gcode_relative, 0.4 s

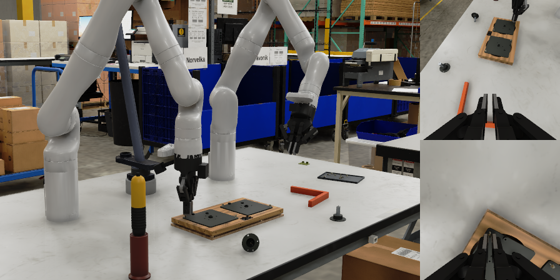R 367 -129 820, 0 0 -100, -49 87 0, 6. L 387 314 926, 15 -57 -81, -97 -26 0, 8. Camera 1469 -1156 1275, -69 70 -18, 71 71 1

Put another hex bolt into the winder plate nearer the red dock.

T1 G91 G1 X0.1 Y0.0 Z-2.2 A0.0 B0.0 C0.0 S0.0
T2 G91 G1 X0.0 Y0.0 Z0.0 A0.0 B0.0 C0.0 S9.0
